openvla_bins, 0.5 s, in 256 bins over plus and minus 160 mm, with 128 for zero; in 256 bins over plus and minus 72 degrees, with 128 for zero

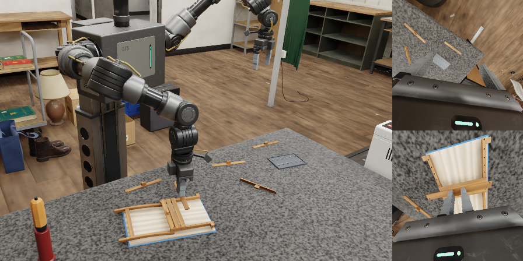R -52 203 1213, -6 89 45, 29 44 -85, 17. L 299 -303 1656, -5 90 44, 60 -33 73, 110. Base. Camera 829, 5 -90 -44

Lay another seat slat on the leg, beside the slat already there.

133 142 130 127 128 128 0 128 128 128 128 128 128 255 128 128 128
